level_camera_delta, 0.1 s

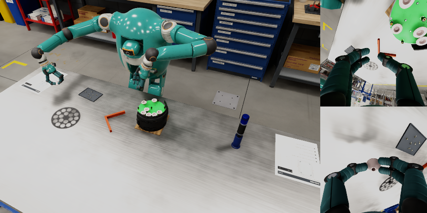R -712 925 1259, 33 93 -15, 94 -34 -7, 21, tips 0 -21 129, 12 17 130, -12 17 131. L -140 779 1051, -41 90 14, 27 26 -93, 18, tips 0 18 145, 12 -16 147, -12 -17 147. Base. Camera 1007, 0 67 74, 100 1 0

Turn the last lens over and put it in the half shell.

R548481487492498485485t500502499i500497499m500497498 L489483511494524526499t500500500i500500500m500500500 B500500500
